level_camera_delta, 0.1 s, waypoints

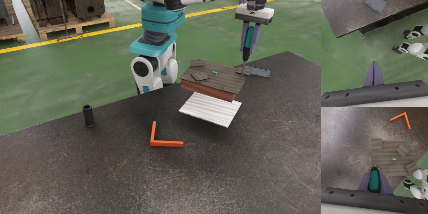R 350 487 1056, 0 100 -1, -81 1 59, 27. L 506 538 1798, 0 100 1, -96 0 -28, 2. Base. Camera 802, 0 59 81, 100 0 0

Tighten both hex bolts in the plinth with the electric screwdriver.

R498501500500453501473 L500500500500500500498 B500500500
